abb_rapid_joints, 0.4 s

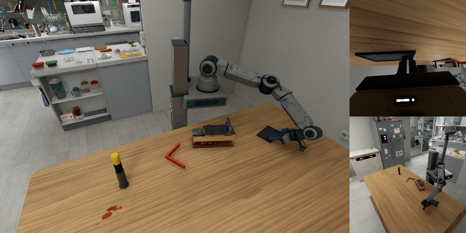R joints 29 96 -60 48 -125 -110 157, 386 -378 24, -48 59 -65, -78 -63 -1, 6. Torso joints 579. Base. Camera -304 -1138 811, 9 80 -59, 99 -12 -2
MoveAbsJ [29.0,95.9,-60.3,48.0,-125.5,-110.5,157.1], vmax, fine, tool0;
g_MoveTo 6.1;
Set_torso [579.3];
Set_base [0.0,0.0,0.0];

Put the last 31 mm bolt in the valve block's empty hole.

MoveAbsJ [24.7,86.1,-61.4,62.0,-128.0,-109.3,142.0], vmax, fine, tool0;
g_MoveTo 0.1;
